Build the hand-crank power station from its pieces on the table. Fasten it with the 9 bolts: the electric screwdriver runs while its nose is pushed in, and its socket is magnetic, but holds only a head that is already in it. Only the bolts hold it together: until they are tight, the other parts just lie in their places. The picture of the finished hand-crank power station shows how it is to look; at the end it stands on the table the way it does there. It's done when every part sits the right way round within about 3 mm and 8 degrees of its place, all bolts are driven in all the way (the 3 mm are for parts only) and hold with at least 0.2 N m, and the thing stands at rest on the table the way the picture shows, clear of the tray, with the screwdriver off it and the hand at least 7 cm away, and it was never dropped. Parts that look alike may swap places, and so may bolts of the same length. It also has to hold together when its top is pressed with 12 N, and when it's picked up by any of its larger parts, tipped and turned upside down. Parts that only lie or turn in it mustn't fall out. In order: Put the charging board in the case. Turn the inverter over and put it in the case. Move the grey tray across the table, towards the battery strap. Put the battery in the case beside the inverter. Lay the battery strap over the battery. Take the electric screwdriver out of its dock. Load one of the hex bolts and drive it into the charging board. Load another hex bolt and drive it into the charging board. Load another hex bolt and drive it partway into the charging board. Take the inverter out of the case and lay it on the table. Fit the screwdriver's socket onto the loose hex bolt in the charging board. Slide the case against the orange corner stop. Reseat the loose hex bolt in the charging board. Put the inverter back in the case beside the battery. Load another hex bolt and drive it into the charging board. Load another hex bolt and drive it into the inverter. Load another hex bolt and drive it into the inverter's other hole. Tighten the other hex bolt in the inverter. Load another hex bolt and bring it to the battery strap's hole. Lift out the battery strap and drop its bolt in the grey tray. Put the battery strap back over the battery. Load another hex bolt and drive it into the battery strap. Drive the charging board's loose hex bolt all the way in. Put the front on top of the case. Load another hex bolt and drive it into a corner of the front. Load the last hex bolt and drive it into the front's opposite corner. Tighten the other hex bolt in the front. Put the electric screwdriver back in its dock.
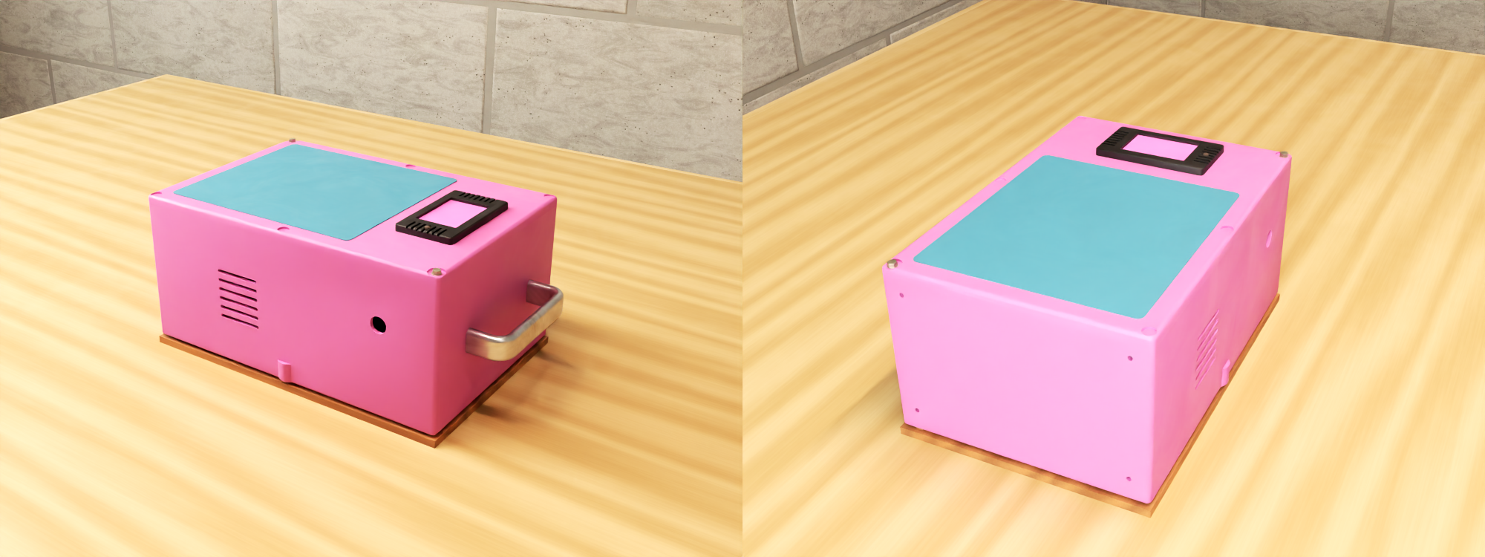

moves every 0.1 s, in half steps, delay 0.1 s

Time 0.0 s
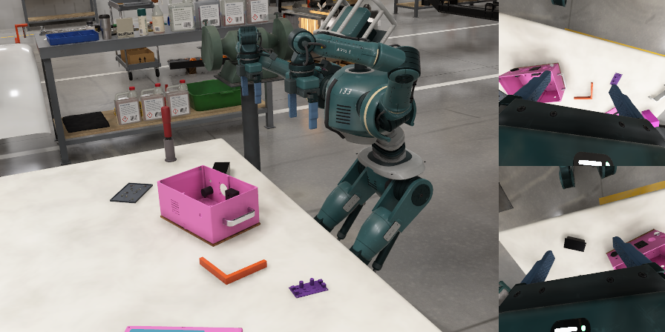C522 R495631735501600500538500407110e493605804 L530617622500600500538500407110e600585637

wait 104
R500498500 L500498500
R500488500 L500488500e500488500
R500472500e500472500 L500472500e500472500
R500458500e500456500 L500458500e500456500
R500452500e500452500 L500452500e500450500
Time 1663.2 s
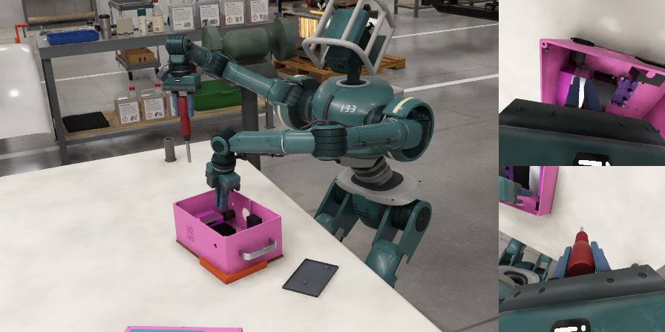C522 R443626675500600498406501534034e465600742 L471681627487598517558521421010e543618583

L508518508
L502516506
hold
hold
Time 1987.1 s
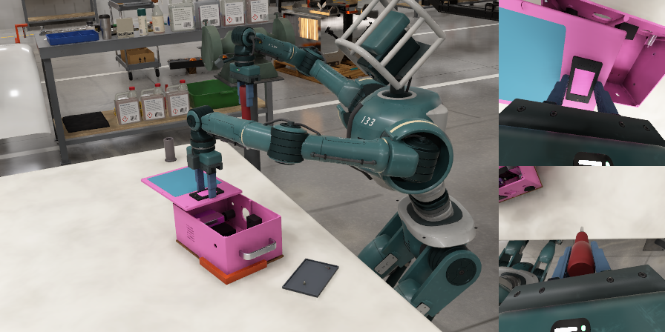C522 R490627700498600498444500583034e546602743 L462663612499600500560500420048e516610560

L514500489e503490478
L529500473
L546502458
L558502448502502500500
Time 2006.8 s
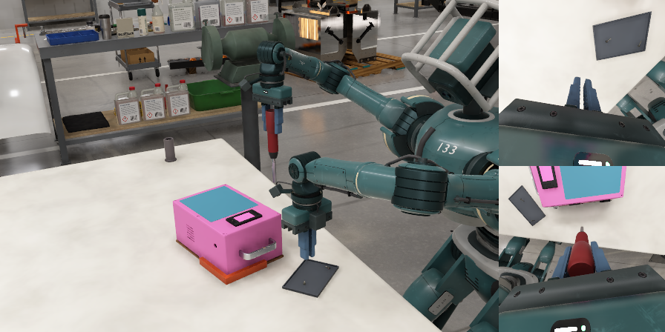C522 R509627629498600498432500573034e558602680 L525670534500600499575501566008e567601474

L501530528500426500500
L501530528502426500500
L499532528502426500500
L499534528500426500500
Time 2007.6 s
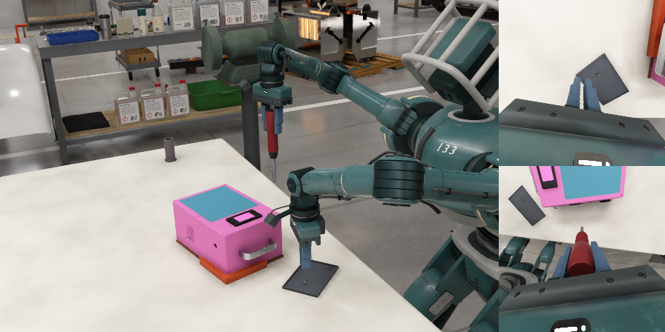C522 R509627629498600498432500573034e558602680 L524684546500600499476501597008e561602486

L501534526500426500500
L501534526500426500500
L499534526500426500500
L501532526500426500500
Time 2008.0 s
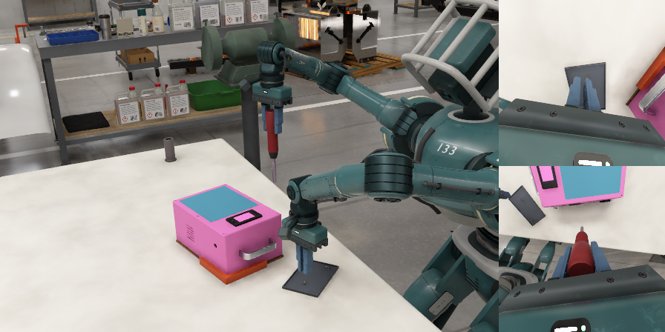C522 R509626629498600498432500573034e558602680 L524691551500600499429501571008e559604493

L503528526500428500500
L503528526500432500500
L499524522500440502500
L499518514500456502500
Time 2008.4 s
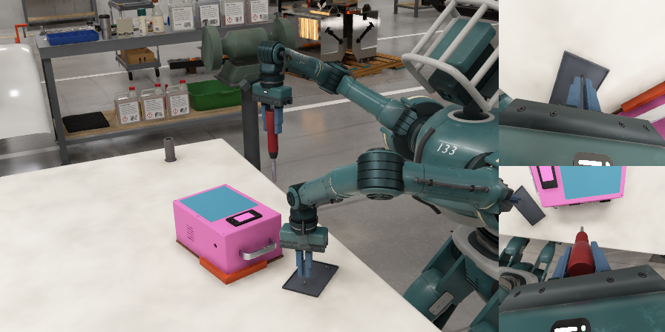C522 R509626629498600498432500573034e558602680 L525697557501600499403501526008e557606500

L500508510500474500500
L500502504500488500500
hold
hold
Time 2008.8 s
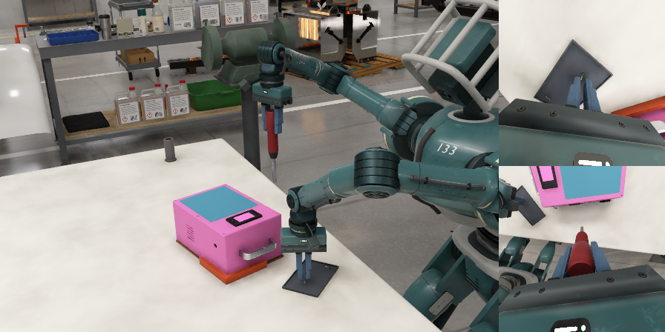C522 R509626629498600498432500573034e558602680 L525700559501600499400501503008e556606503

hold
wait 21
L500502500
L502506500
L502510498
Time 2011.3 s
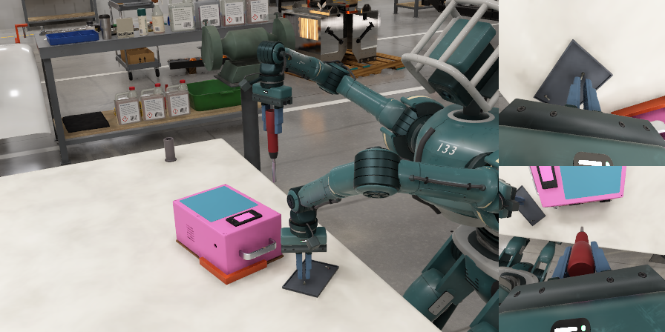C522 R509626629498600498432500573034e558602680 L525700559500600499400500503008e556606503

L500512498
L500512500
L500512502500502500500
L500510502
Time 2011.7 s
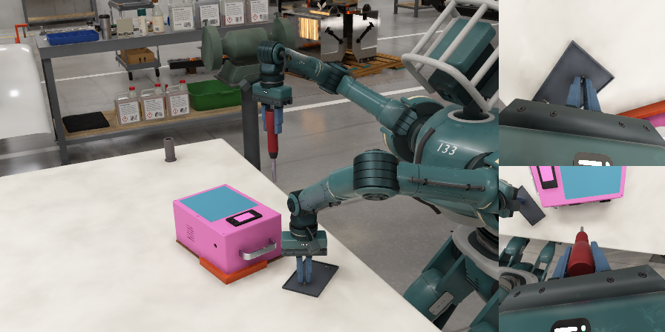C522 R509626629498600498432500573034e558602680 L525703559500600499400500503008e556608504

L500508500
hold
L500502500500500500492
hold
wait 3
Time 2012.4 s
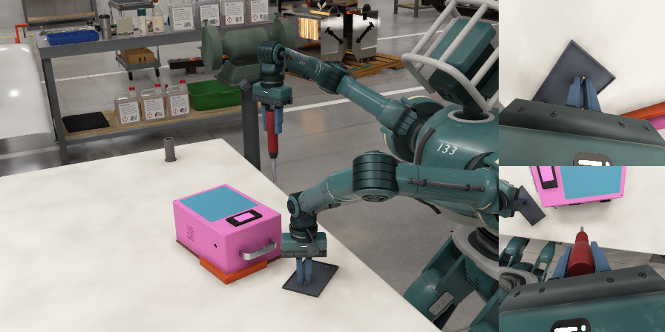C522 R509626629498600498432500573034e558602680 L525704559500600499400501504008e555609504

hold
hold
hold
hold
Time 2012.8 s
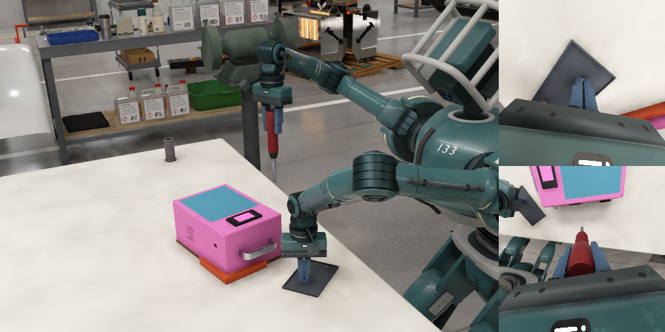C522 R509626629498600498432500573034e558602680 L525704559500600499400500504001e555609504

L500496498
L500490500
L500482500
L500478500
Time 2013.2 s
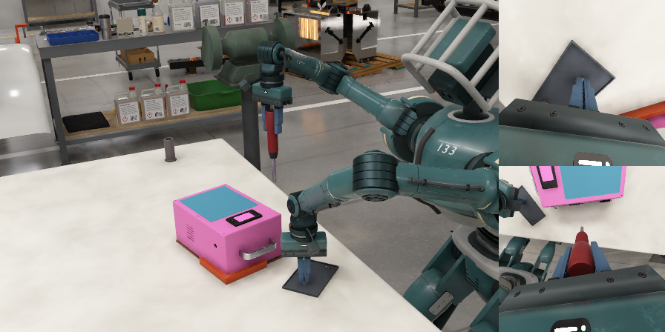C522 R509627629498600498432500573034e558602680 L525703559500600499400500504001e556608504

L500482500
L500486500
hold
hold
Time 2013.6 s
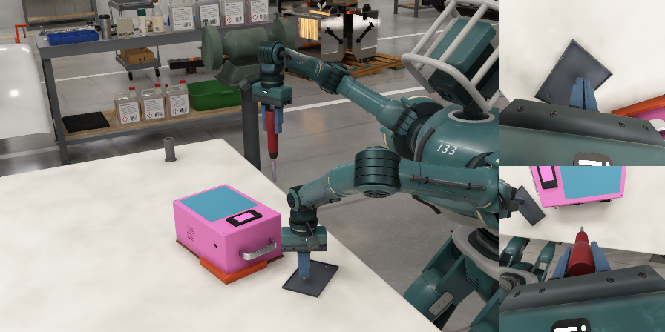C522 R509626629498600498432500573034e558602680 L525699559500600499400500504001e556606503

hold
hold
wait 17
R500498498 L500500500502502500500
R502498488 L500498502506508500500
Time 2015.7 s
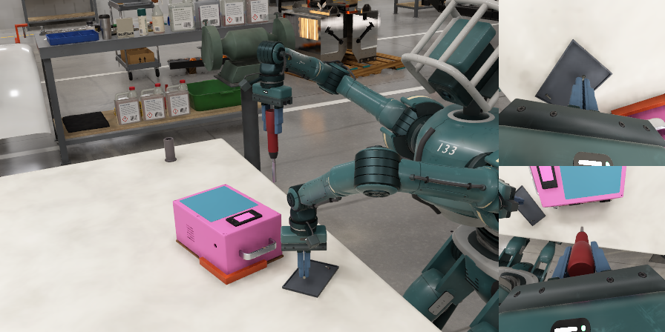C522 R509626629498600498432500573034e558602680 L525699559500600499400500504002e556606503

R505496472 L498496504510518502500
R510494448 L498492504516534505500
R513494430 L498488506524550509500
R515494415 L496484506530560513500
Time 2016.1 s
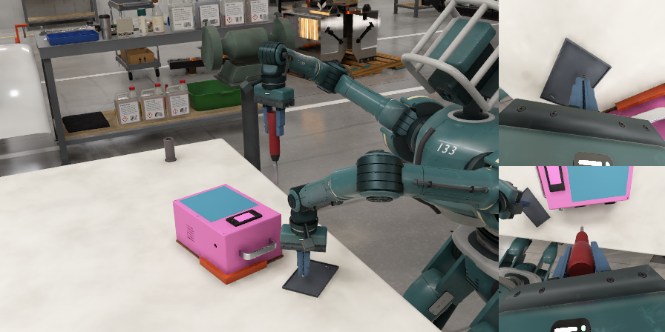C522 R511626622498600498432500573034e556601678 L524698560499600508403497523002e557607499

R517494407 L496482508531564517500
R518494403e470468447 L496482510531566521500
R518494405 L496482510529564525500
R517490407 L496480510529562529500
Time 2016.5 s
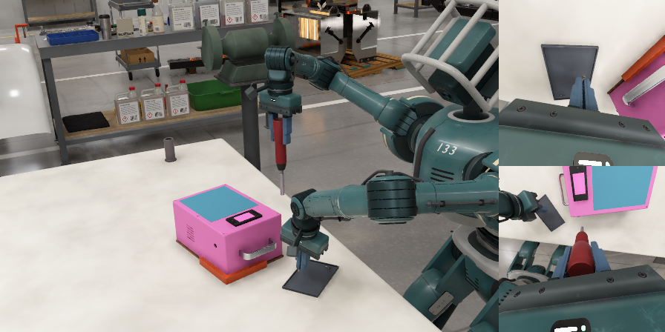C522 R514625602498600498432500573034e549595668 L523694562495595532425476561002e559612485

R519488407 L498478510529562533500
R517492411 L498480508529560537500
R515498420e482478441 L498480508529556541500
R510506436 L496480506528556545500
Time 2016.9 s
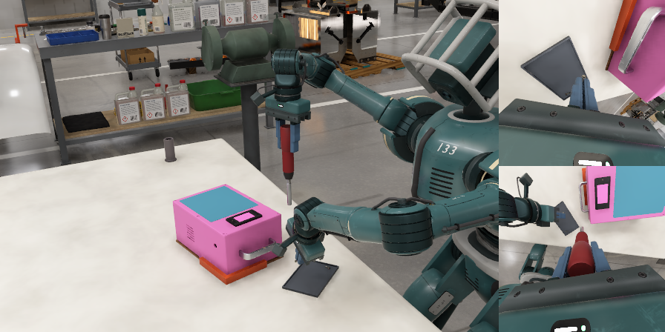C522 R518624583498600498432500573034e543590654 L522690564492584554467447578002e563621474

R506510458 L498478506526552547500
R503514478 L498478506526550551500
R500512494 L496478506526546553500
L496478508526544557500
